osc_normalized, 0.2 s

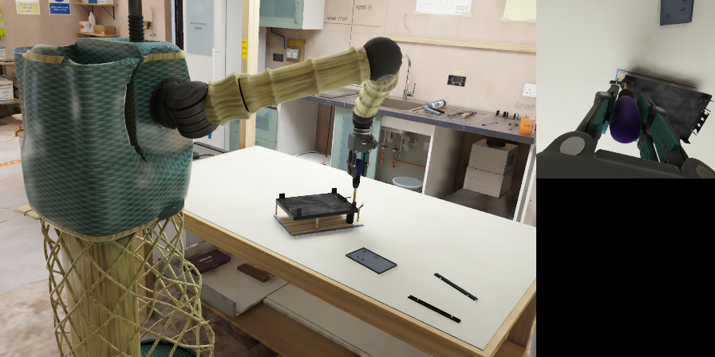R 755 -379 226, 2 1 -100, -84 54 -1, 32. Base. Camera -808 -1197 800, 73 59 -34, 64 -77 4

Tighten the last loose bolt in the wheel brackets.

[-0.003, 0.003, -0.008, 0.000, 0.000, 0.000, 1.00, 0.000, 0.000, 0.000]
